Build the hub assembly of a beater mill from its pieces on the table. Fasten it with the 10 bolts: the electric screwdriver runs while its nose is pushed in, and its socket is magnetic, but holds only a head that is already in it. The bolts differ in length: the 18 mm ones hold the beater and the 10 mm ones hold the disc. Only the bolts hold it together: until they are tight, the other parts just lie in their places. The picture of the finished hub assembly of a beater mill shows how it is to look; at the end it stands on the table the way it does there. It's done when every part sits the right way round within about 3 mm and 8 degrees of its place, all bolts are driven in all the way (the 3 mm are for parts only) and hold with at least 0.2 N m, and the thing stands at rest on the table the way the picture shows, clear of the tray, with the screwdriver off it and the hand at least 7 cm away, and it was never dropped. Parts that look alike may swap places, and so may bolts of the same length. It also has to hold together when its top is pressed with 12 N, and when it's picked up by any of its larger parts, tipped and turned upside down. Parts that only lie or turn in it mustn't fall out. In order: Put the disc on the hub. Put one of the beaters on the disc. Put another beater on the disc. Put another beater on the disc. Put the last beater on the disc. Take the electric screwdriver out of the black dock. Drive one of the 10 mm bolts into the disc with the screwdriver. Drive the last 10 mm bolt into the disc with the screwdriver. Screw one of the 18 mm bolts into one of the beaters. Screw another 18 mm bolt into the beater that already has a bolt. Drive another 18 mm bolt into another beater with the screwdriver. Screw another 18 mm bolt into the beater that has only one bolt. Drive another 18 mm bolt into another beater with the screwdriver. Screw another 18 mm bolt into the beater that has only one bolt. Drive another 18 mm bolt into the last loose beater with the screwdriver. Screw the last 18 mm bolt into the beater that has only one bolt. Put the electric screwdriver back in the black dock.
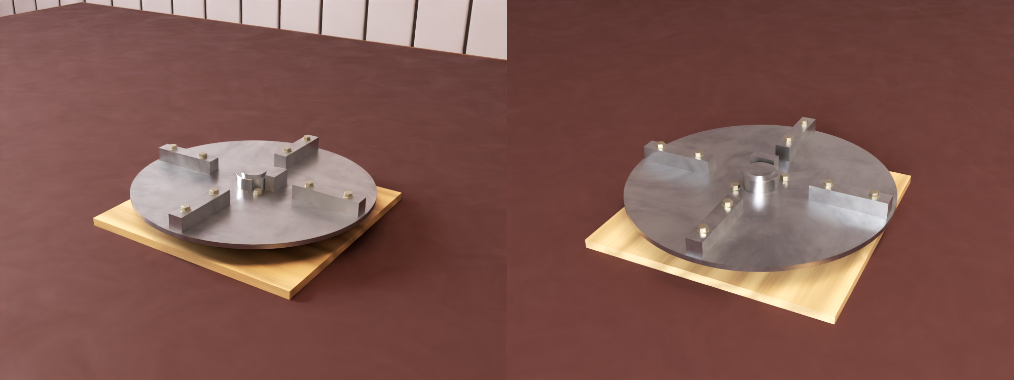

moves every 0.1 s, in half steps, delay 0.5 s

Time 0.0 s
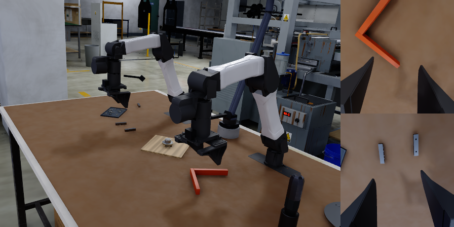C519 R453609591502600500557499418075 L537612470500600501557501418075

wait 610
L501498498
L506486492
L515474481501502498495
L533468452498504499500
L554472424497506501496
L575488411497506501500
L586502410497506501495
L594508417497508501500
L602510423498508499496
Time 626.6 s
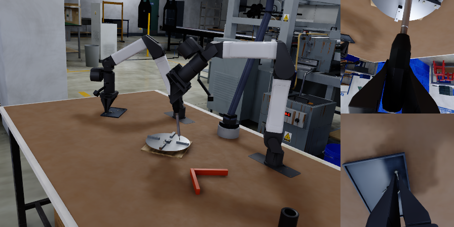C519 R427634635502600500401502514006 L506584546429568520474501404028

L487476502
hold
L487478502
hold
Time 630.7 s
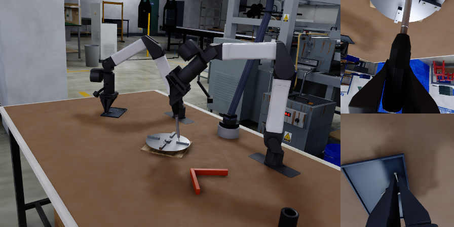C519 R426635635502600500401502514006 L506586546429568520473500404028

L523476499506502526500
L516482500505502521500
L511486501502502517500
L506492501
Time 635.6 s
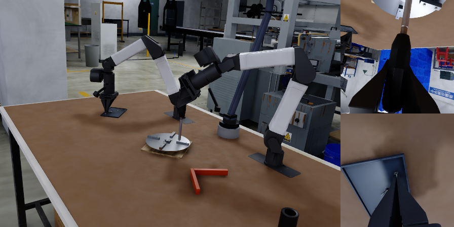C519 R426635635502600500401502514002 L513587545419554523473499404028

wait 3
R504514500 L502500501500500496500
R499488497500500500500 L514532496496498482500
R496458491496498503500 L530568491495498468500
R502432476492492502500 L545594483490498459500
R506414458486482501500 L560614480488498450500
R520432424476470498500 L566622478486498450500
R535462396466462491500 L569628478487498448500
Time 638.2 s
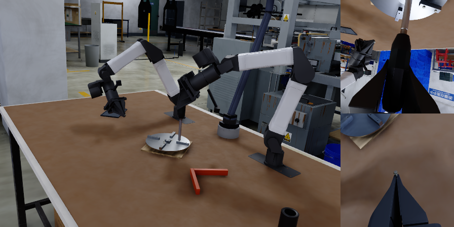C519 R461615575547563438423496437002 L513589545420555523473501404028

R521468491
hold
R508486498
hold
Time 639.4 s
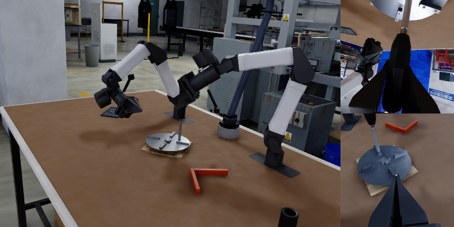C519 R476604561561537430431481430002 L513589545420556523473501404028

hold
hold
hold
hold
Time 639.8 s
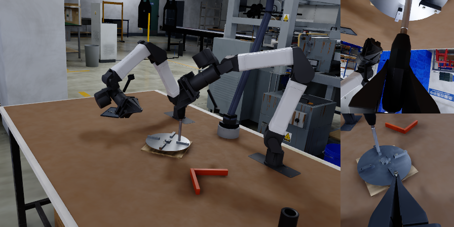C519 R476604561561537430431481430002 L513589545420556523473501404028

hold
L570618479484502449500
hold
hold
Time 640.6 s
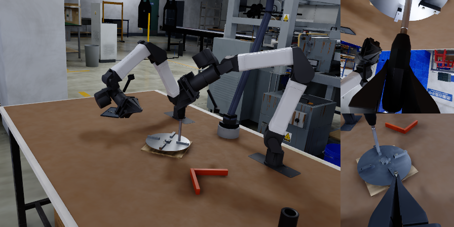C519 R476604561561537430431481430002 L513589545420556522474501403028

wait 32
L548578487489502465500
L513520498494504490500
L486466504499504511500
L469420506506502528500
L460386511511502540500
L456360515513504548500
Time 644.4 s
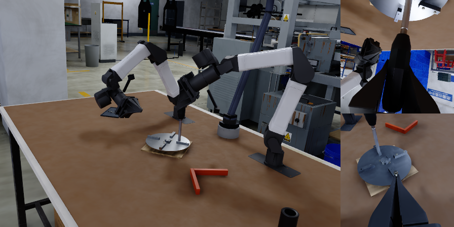C519 R476604561561537430431481430002 L513589545420556522474501403028

L458362516514504546500
L462378516512502538500
L472404519510502528500
L492454516506502510500
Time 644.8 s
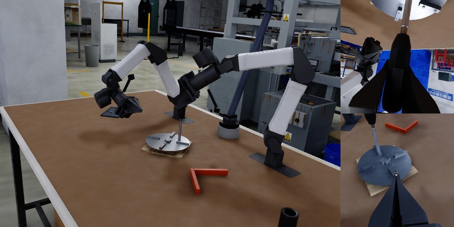C519 R476604561561537430431481430002 L512588545419554522474500403028

L498462512504504505500
L487420511505506512500
L456386522510510532500
L427376538516518551500
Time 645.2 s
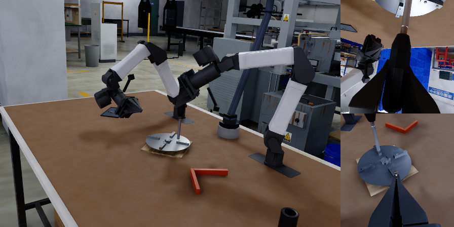C519 R476604561561537430431481430002 L511582545417550523473500404028

L415378545518526564500
L415366545519530576500
L426372537515526574500
L442404532511520565500
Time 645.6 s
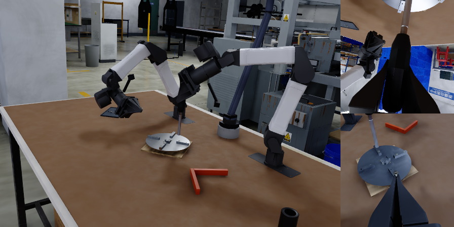C519 R476604561561537430431481430002 L512578546418552525472501404028

L458444528507514547500
L473472522
L484478514
hold
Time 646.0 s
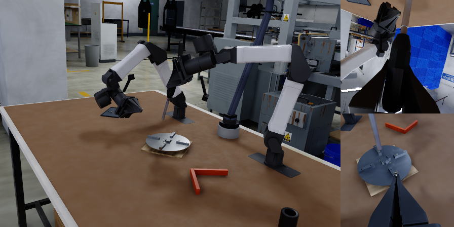C519 R476604561561537430431481430002 L499564553412524540458499409028

L494460506504502518500
hold
hold
hold
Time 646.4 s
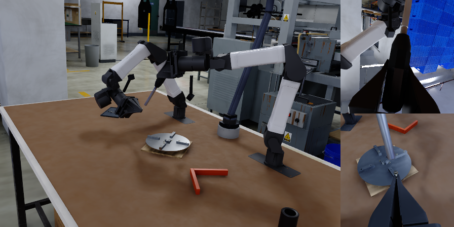C519 R476604561561537430431481430002 L493560558412507547452494412028

hold
hold
hold
hold
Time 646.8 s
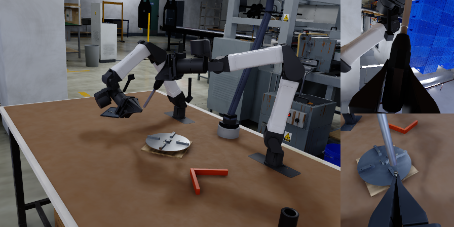C519 R476604561561537430431481430002 L493561558412508547452494412028

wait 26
R504486497497500501500
R507484495496498503500
R510480494
R510480494
R507482495496500500500 L497458505
R507486495495500493500 L497464505504502514500
R507488495496502491500 L498466504503502511500
R507490495
R508488493495502493500 L499462506504502514500
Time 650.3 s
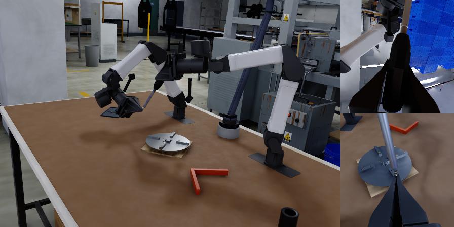C519 R477602561561538430432480430002 L493561558412508547452494412028

R509484491495500497500 L498456508505502516500
R512482490494500499500 L497450510507504517500
R512484490 L498444512506504519500
R512484490496500500500 L500442513508504520500
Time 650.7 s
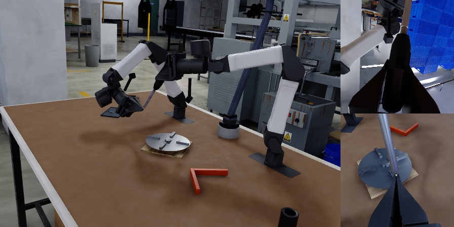C519 R477602561561536430431480430002 L493561558412508547452494412028

L500442513
R514486491499498502500 L500444513
R514486494507500508500 L501448514506506519500
R515484497511500513500 L500458513506506514500
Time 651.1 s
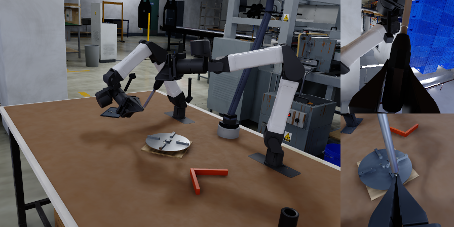C519 R478602560561536429431480430002 L493561558412507547452494412028

R514478499512502516500 L499474511504504509500
R515474497510502512500 L499482511503504506500
R515474497
hold
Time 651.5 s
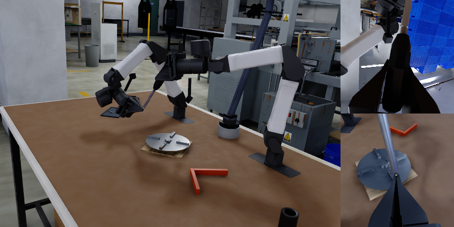C519 R478602560560538430431479430002 L493561558412508547453494412028

L498482508
L498482508
hold
hold
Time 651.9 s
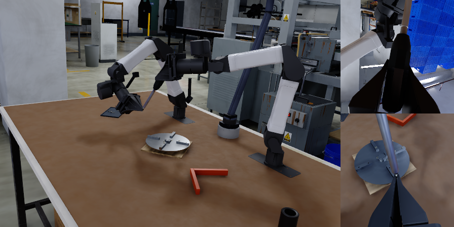C519 R478602560554550433432479430002 L493562558412508547453494412028

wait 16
R517460493490498493500 L499508506501502498500
R522444489485498490500 L499544502498500487500
R527428487480498487500 L502574501494500477500
R534412484475498482500 L506602506493502467500
R534406482474498481500 L507606508493502467500
R535408480 L503596511494504469500
R525430484480500487500 L498558508496504482500
R509466491489500492500 L495508504499502497500
R506478497492500494500 L495484504502502505500
R504484500496500495500 L495470504502502508500
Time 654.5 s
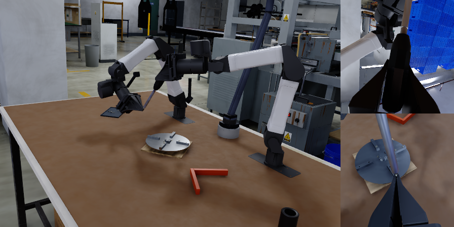C519 R479602560555550433432479429002 L493563558412509547452495412028

R503484499 L495466504503502511500
hold
hold
R505484498
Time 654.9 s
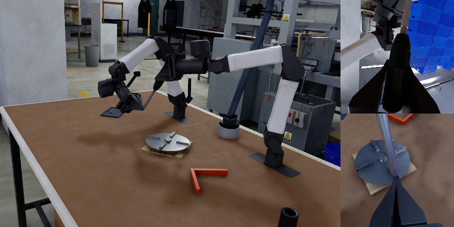C519 R479602560554550433433478429000 L493562557412508547453494412029

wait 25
R503486499496500495514 L494464506
R502494501499500497509 L495450504505502516500
R496502503500500500500 L496436503505500521500
R480508512 L495434504
R464512524501500503500 L495434502
R455510533
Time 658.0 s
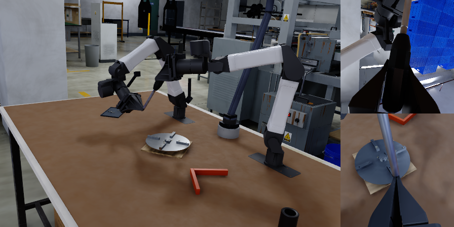C519 R478602560554551433433478429002 L493562557412508547453494412029

R462506532 L497434505507502522500
R477502522 L496434503
hold
hold
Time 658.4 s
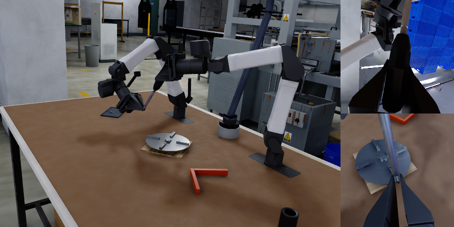C519 R477602561554551433433478429011 L492562557412508546453494412029

hold
hold
hold
hold
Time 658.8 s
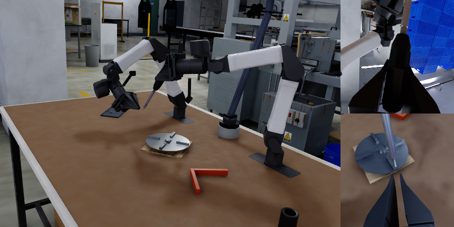C519 R472602565554551433433477429011 L492562557412508547453494412029

hold
hold
hold
hold
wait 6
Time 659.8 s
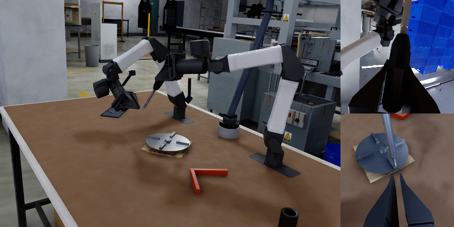C519 R472602566554551433433477429011 L493562557412508547453494412029

hold
hold
hold
hold
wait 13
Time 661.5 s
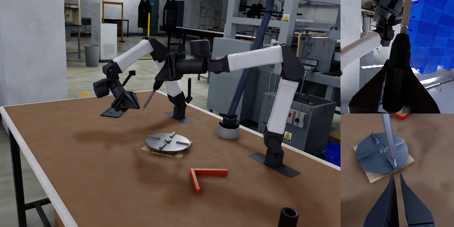C519 R472602566554551433433477429011 L492562557412508547453494412029

hold
hold
hold
hold
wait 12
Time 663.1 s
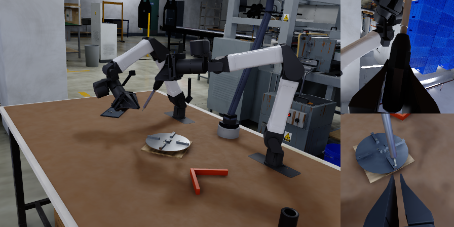C519 R472602566554551433433477429011 L492562557412508547453494412029

hold
hold
hold
hold
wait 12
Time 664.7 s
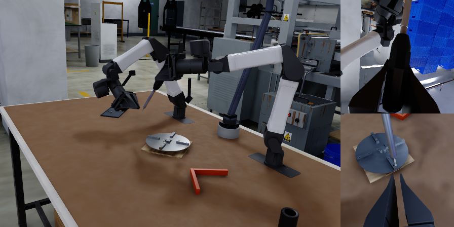C519 R472602566554551433433477429011 L492561557412508547453494412029

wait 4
R487510511504500500500 L501432503505500516500
R473516524509504500500 L510424503507498508500
R453524545520514501500 L519440499503492490500
R434534564537526504500 L527474496499484468500
R423542581551538502500 L544502490492480451500
R418542590557546503500 L566514478489476444500
R415538595556550505500 L576516468484476449500
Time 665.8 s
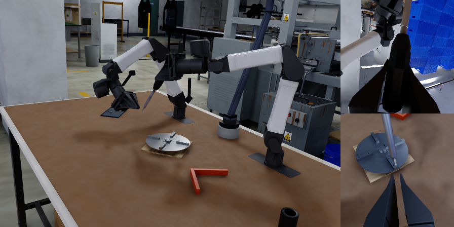C519 R471603566554552433433478429011 L493561557412509547453494412029

R417534601555554507500 L576514459482478457500
R422532608552554505500 L556514459486484472500
R428528614550556504500 L525518466
R436526620548558503504 L501512478500496504500
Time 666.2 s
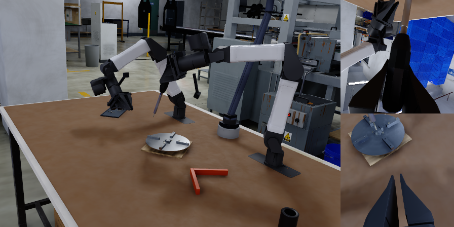C519 R461609577544566439422493438011 L499567555415537537461503408029

R441524623548558503500 L489506483
R448520627546558504500 L489496487
R454514629543558505497 L488488493
R461510633543560505500 L488482498
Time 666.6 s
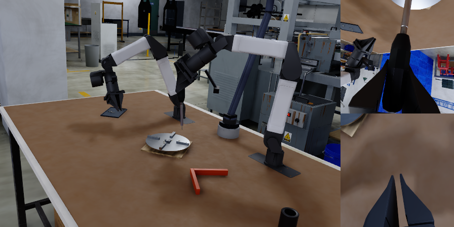C519 R447616594525584452407508465011 L513576548428566522472501404029

R465508633542560506500
R474522625538556505500
R481544612532548504500
R488554586524538502500
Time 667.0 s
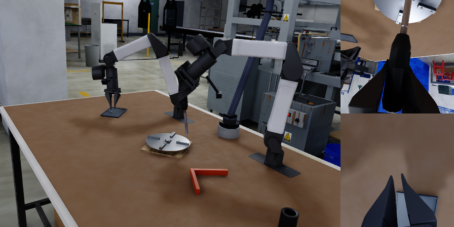C519 R437620615511595471401512500015 L514581545429568520474501403029

R495552552515522501500
R500542525
R503532511
hold
